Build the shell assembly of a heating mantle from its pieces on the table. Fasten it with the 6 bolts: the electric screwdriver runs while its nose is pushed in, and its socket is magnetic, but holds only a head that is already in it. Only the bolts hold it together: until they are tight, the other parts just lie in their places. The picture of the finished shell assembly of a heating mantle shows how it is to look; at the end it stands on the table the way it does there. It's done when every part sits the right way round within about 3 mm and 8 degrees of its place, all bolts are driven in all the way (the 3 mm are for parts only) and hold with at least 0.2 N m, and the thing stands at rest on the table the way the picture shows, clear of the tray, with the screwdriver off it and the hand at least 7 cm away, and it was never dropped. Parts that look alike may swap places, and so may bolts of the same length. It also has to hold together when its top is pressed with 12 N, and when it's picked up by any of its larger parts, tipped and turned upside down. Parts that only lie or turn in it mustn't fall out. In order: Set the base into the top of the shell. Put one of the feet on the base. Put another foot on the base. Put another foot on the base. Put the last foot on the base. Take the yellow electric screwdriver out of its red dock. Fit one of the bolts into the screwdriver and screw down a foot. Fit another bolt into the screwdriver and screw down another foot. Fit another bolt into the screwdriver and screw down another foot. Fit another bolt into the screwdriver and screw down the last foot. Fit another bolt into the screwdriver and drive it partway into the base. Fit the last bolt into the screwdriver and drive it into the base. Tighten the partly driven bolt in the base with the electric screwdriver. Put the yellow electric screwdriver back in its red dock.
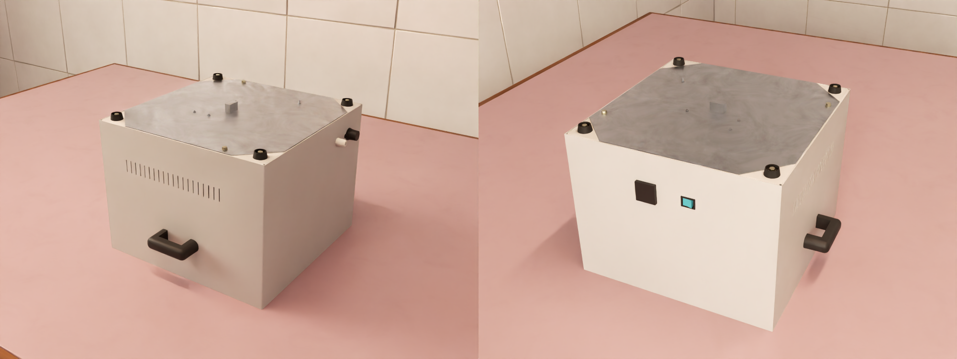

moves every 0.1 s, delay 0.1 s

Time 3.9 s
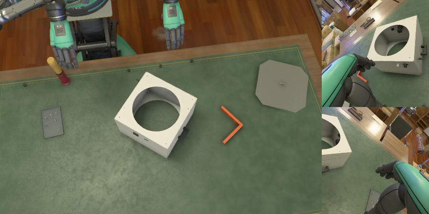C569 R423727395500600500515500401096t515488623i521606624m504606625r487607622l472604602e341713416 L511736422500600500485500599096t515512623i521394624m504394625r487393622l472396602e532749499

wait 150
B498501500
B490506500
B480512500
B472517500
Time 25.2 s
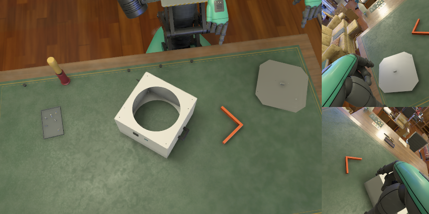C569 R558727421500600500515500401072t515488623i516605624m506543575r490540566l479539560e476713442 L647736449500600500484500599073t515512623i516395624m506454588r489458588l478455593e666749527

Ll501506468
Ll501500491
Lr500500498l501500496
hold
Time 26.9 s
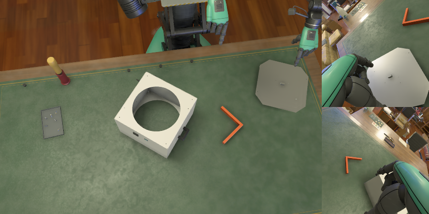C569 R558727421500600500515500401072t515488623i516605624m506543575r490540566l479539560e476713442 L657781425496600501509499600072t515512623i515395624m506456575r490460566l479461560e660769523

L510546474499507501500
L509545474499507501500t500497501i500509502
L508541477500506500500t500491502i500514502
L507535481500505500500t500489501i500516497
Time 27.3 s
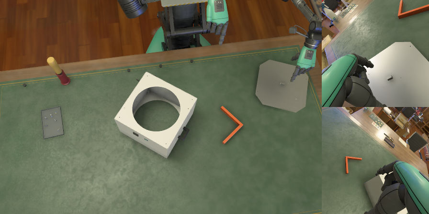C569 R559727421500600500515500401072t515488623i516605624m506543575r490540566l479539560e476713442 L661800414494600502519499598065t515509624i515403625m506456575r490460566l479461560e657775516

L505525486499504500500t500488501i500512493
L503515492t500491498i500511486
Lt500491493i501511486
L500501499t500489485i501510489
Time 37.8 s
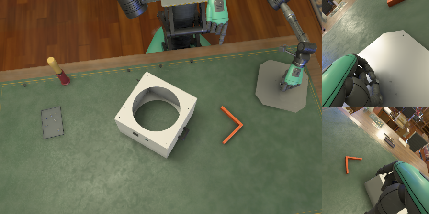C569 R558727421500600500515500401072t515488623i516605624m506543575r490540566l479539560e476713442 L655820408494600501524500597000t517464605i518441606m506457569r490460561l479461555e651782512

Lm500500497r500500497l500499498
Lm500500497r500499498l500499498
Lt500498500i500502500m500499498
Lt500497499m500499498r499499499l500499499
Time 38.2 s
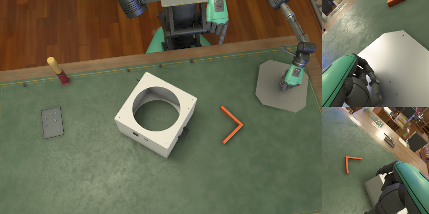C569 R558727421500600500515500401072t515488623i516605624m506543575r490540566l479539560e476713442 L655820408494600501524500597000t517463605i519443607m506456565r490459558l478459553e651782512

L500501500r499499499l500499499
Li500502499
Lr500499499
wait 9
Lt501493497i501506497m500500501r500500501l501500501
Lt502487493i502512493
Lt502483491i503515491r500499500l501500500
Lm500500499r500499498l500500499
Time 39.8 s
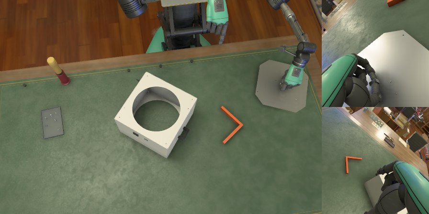C569 R558727421500600500515500401072t515488623i516605624m506543575r490540566l479539560e476713442 L656820408494600501524500597000t518462605i522444607m506456565r490458558l479459553e651782512

L500501500t502483490i500516490
Lm500499498l500500499
hold
hold
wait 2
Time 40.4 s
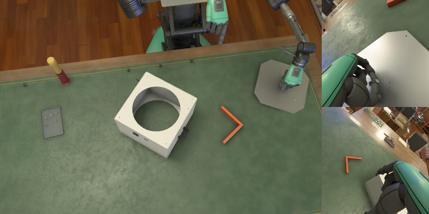C569 R558727421500600500515500401072t515488623i516605624m506543575r490540566l479539560e476713442 L655820408494600501524500597000t517462605i519443607m506455563r490457556l479459551e651782512

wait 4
L501496500
L500489501
L492482502499505500500i503516489
L479477506499511500500i503516488
L470482508500516500500
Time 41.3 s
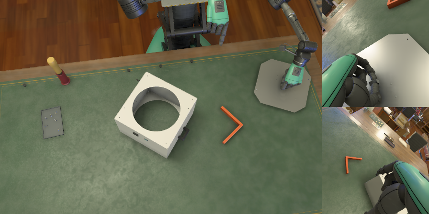C569 R559727421499600500516500401072t515488623i516605624m506543575r490540566l479539560e477713442 L653816408494600501528501596000t516462606i519443608m506455563r490457556l479459551e652781512

L466491509500518500500
L464497509500519501500
L463498509500519501500
L463497508500519500500
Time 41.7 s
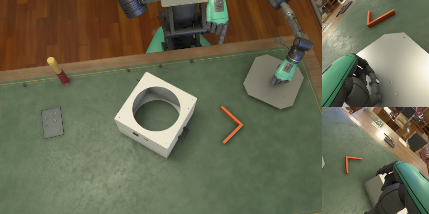C569 R559727421500600500515500401072t515488623i516605624m506543575r490540566l479539560e476713442 L639813412495600502552501585000t517462606i519443608m506455563r490457556l479459551e651782511

L463498509500520500500
L463498509501520500500
L464497509501519501500
L465496509500519501500t505483489
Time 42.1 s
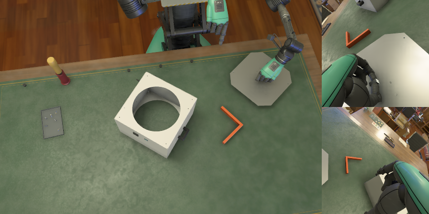C569 R558727421500600500515500401072t515488623i516605624m506543575r490540566l479539560e476713442 L625813415496600504572500570000t517462606i519443608m506455563r490457556l479459551e649783509

L465497510500519500500
L465498510500519500500
L463497509500519500500
L463497509500519501500
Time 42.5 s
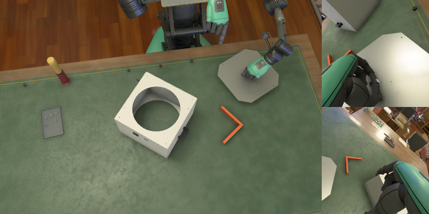C569 R559727421499600500515500401072t515488623i516605624m506543575r490540566l479539560e477713442 L608812419497600505590500544000t518462606i519444608m506455563r490457556l479459551e645785503

L463498509500519501500
L468504508500517500500
L475511506500513500500
L485515504500508500500
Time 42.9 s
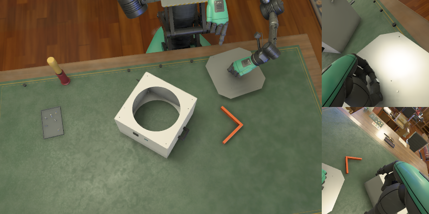C569 R558727421500600500515500401072t515488623i516605624m506543575r490540566l479539560e476713442 L594813422499600505598500520000t519462606i519444608m506455563r490457556l479459551e641787498

L494514502t502483489
L500509501
hold
hold
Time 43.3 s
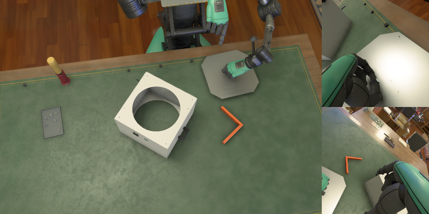C569 R559727421500600500516500401072t515488623i516605624m506543575r490540566l479539560e476713442 L591819423499600505599501515000t518462606i519444608m506455563r490457556l479459551e640789498

hold
Lt502483490
hold
hold
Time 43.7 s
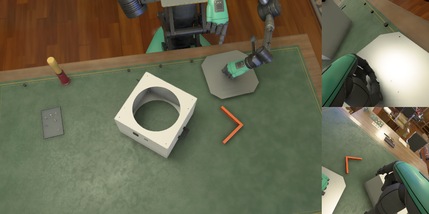C569 R558727421500600500515500401072t515488623i516605624m506543575r490540566l479539560e476713442 L592819423499600505599501515000t518462606i519444608m506455563r490457556l479459551e640789498

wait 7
L500499500
L500500500
L500501500
L500501501
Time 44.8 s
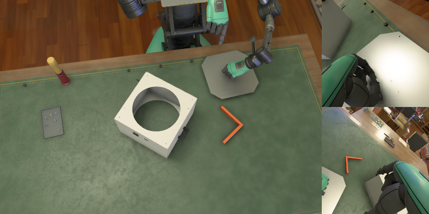C569 R558727421500600500515500401072t515488623i516605624m506543575r490540566l479539560e476713442 L592819423499600505599501515000t518462606i519444608m506455563r490457556l479459551e640789498

L500502501
L500502501
L500498501
hold
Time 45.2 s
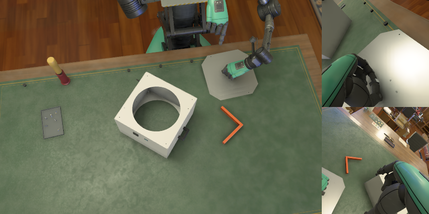C569 R558727421500600500515500401072t515488623i516605624m506543575r490540566l479539560e476713442 L592820423499600505599500515000t518462606i519443608m506455563r490457556l479459551e640789498

hold
Li504516487
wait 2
L500499500t501486491i503514489
Lt500494497i501507496
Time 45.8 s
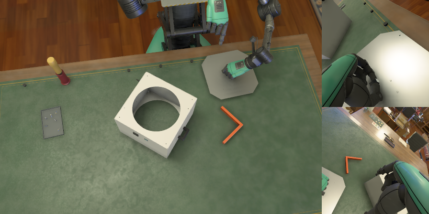C569 R558727421500600500515500401072t515488623i516605624m506543575r490540566l479539560e476713442 L592820423499600505599501515000t518462606i519444608m506455563r490457556l479459551e640789498

Lt500501500i499500500
Li500499500
Lt500502500i500498500
Lt500503500i500497500
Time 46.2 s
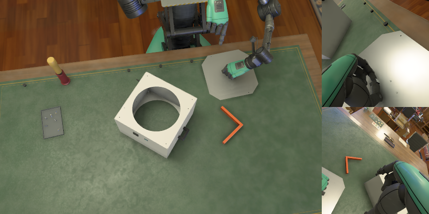C569 R558727421500600500515500401072t515488623i516605624m506543575r490540566l479539560e476713442 L592819423499600505599501515000t518463607i518442608m506455563r490457556l479459551e640789498

Lt500505500i499495499m500500501
Lm500501505r500502504l500501504
Lm500500506r500501503l500501503
Lm500500506r500502507l501503504
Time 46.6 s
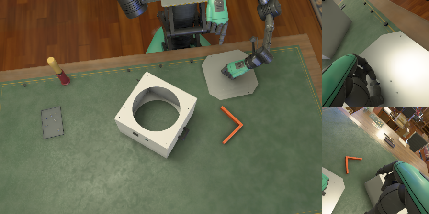C569 R558727421500600500515500401072t515488623i516605624m506543575r490540566l479539560e476713442 L592819423499600505599501515007t518468607i518438607m506455566r490458558l478459553e640789498

Lm500500505l500501504
L500499501m500500502r500501505l500501504
L500497501m500500502r500500502
L500494501m500500502r500500502
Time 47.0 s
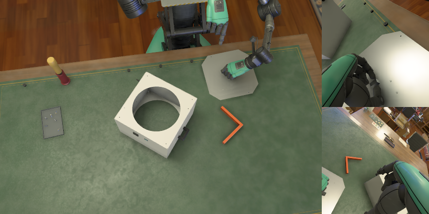C569 R558727421500600500515500401072t515488623i516605624m506543575r490540566l479539560e476713442 L592819423499600505599501515008t518469607i518437607m506455571r490460564l478461558e640789499

L500492500t499500500l501500501
L500490500
L501488500m500501501
L501490500
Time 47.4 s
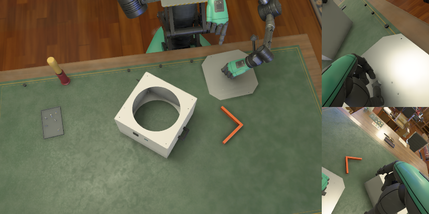C569 R558727421500600500515500401072t515488623i516605624m506543575r490540566l479539560e476713442 L592816423499600505599501515008t517469607i518437607m506456573r490460566l479461559e640788498

Lm500501501
Lm500500501
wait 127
L500498501
L501492501
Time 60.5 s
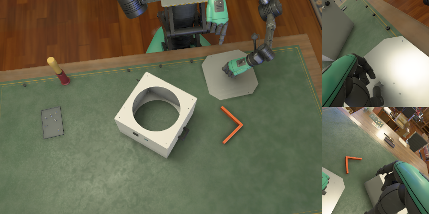C569 R558727421500600500515500401072t515488623i516605624m506543575r490540566l479539560e476713442 L592814423499600505599501515007t517469607i518437607m506457574r490460566l479461559e640787498

L506486502500498500500
L523483505500493500500
L539484509500489500500
L548488511500486500500
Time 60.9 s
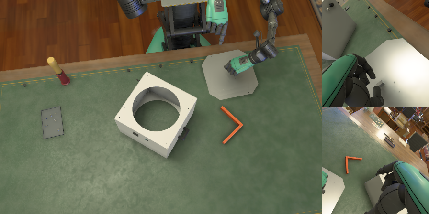C569 R558727421500600500516500401072t515488623i516605624m506543575r490540566l479539560e476713442 L598809425499600505598500522007t517469607i518437607m506456574r490460566l479461559e645785502

L549491512501486500500
L550495513501486500500
L550498512500486500500
L550503513500486500500
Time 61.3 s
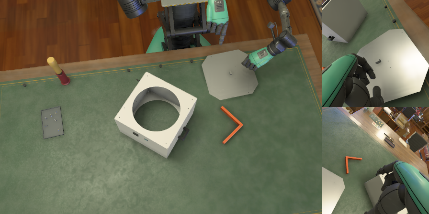C569 R558727421500600500516500401072t515488623i516605624m506543575r490540566l479539560e476713442 L619805430497600505591501541007t517469607i518437607m506456574r490460566l479461559e654780516

L549506512500486500500
L545508511501488500500
L538507510501490499500
L526506507500493499500
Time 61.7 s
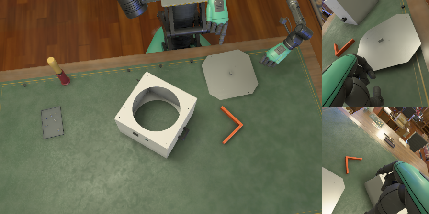C569 R559727421500600500516500401072t515488623i516605624m506543575r490540566l479539560e476713442 L638808435495600504582501558007t517469607i518437607m506456574r490460566l479461559e657776526

L515503503500495499500
L506501501
hold
L500500500
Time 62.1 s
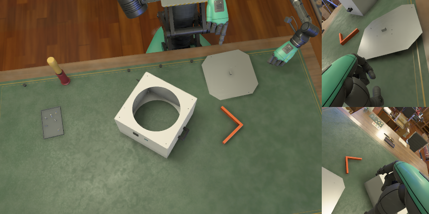C569 R558727421500600500515500401072t515488623i516605624m506543575r490540566l479539560e476713442 L644809437496600504578501563007t517469607i518437607m506456574r490460566l479461559e657776528

L500500500
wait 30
Rt500505501i500496501
Rt500510501i499490501
Rt500511501i500489501
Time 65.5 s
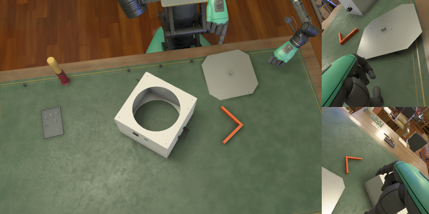C569 R558727421500600500515500401068t515490624i516603625m506543575r490540566l479539560e476713442 L644809436496600504578500563007t517469607i518437607m506456574r490460566l479461559e657776528

Rt500511500i500487497
Rt500511495i500487489
Rt500512487
Rt500506491
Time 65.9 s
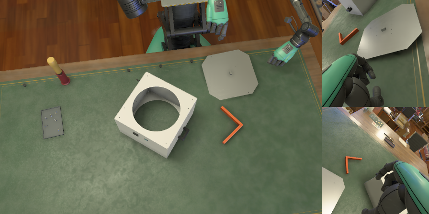C569 R558727421500600500515500401043t515506622i515584619m506543575r490540566l479539560e476713442 L644809436496600504578500563007t517469607i518437607m506456574r490460566l479461559e657776528

Ri500498495
Rt500502498i500498498
Rt500502496i500499498
Rt501507492i501496495
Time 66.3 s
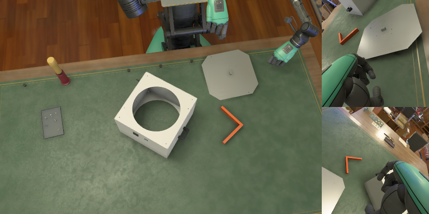C569 R558727421500600500515500401035t516512613i515581612m506543575r490540566l479539560e476713442 L644809436496600504578500563007t517469607i518437607m506456574r490460566l479461559e657776528

Rt501511493i501491495
Rt501511496i501489497
Rt501510499i501490500
Rt501508500i501490500
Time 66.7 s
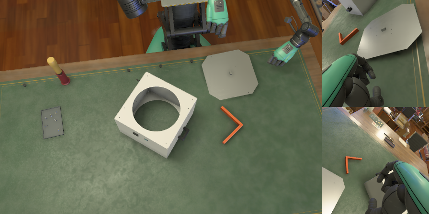C569 R558727421500600500515500401018t517524607i517570608m506543575r490540566l479539560e476713442 L644809436496600504578500563007t517469607i518437607m506456574r490460566l479461559e657776528

Rt501506500i501495500
Rt501504500i501495500
Rt500499499i500498499
Rt500502497i502491496m500500498r500501498l500500498
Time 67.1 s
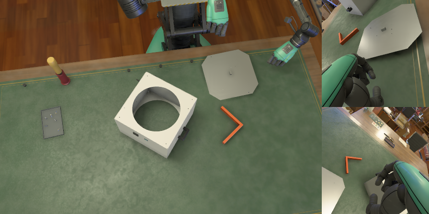C569 R558727421500600500515500401009t518530607i518563608m506543575r490540566l479539560e476713442 L644809436496600504578500563007t517469607i518437607m506456574r490460566l479461559e657776528

Rt501511494i503485492m500500497r500500497l500500497
Rt502517492i504482490m500500497r500500497
Rt500498502i498506503m500500501r500500502l500500501
Rt499494503r500500502
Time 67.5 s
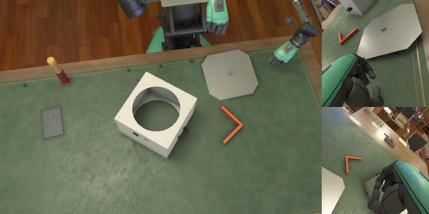C569 R558727421500600500515500401000t518538602i520551602m506543572r490540563l479539557e476713442 L644809436496600504578500563007t517469607i518437607m506456574r490460566l479461559e657776528

hold
Rt499497502i499505502m500500501r500500501
Rt500499502
hold
hold
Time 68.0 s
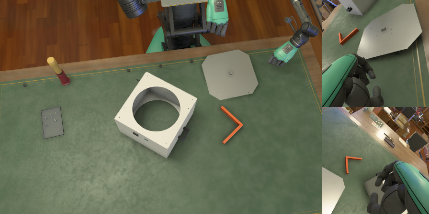C569 R558727421500600500515500401006t518532607i518563608m506543574r490540566l478539559e476713442 L644809436496600504578500563007t517469607i518437607m506456574r490460566l479461559e657776528

R501500501
R503503502502500498500
R506508505506499496500
R509513508509499494500e498506498
R513516511512499492500
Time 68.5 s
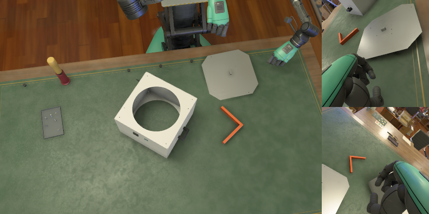C569 R561730424504600507517507402006t518532607i518563608m506543574r490540566l478539559e476715441 L644809436496600504578500563007t517469607i518437607m506456574r490460566l479461559e657775528

R517518516516499490500e498509497
R521521521521499487500e498513496
R523521525525501485500e497515496
R524518529529503484500e497518496
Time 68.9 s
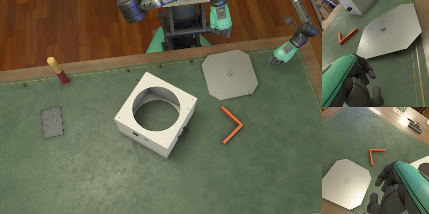C569 R569737432518594530520527406006t518532607i518563608m506543574r490540566l478539559e476719440 L644810437496600504578500563007t517469607i518437607m506456574r490460566l479461559e657776528

R524514535533505483500e497520496
R525509538539507483500e496524496
R526503537544509483500e496526496
R525494534549512484500e496527497
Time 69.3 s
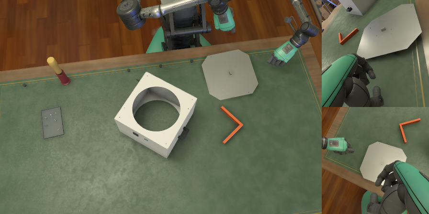C569 R582741450543554572524570433007t518532607i518563608m506543574r490540566l478539559e475729438 L644809437496600504578500563007t517469607i518437607m506456574r490460566l479461559e657775528

R523486529554515487500e495529498
R521477520558517489500e495530499
R519474508562518492500e494532501
R516474493567518496500e494534502
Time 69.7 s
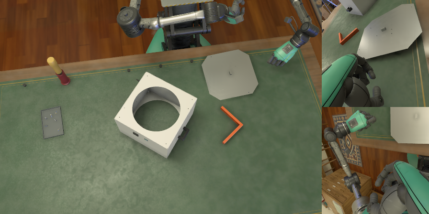C569 R591732459563492577527596488007t518532607i518563608m506543574r490540566l478539559e473738437 L644809437496600504578500563007t517469607i518437607m506456574r490460566l479461559e657776528

R514476477571518499500e494533504
R512486461574518502500e493535506
R509498449576517505500
R507514441578516507500e493535510
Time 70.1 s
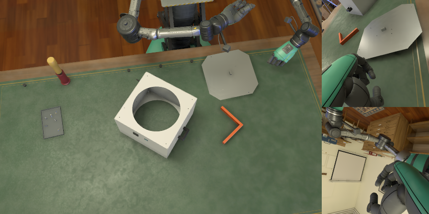C569 R598722442579440508534555576007t518532607i518563608m506543574r490540566l478539559e470755440 L644809436496600504578500563007t517469607i518437607m506456574r490460566l479461559e657776528

R505532437578514508500
R503550437576514510500e495529511
R501564441574514510500
R500574450570514511500
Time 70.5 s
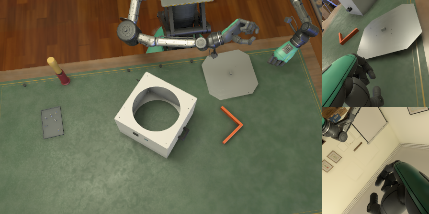C569 R600742414581484443550467580007t518532607i518563608m506543574r490540566l478539559e468767444 L644809436496600504578500563007t517469607i518437607m506456574r490460566l479461559e657776528

R498581459563515513500
R497582469556514516500e504512505
R496579479548513519500
R495573489541509522500e511506500
